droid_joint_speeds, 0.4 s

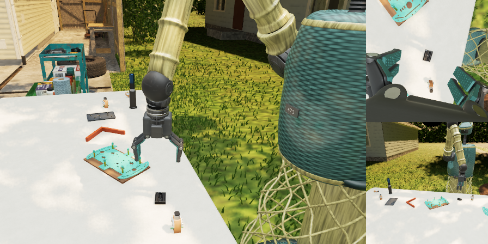R joints 142 -1 19 121 -28 -26 -32, 602 -71 153, 0 -2 -100, -96 28 0, 112. Torso joints 631. Base. Camera 750 661 599, -27 -88 -40, -96 28 3

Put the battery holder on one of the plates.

[-0.01, 0.00, 0.03, 0.00, 0.00, 0.02, -0.02, 0.00, 0.000, 0.000, 0.000, 0.000]
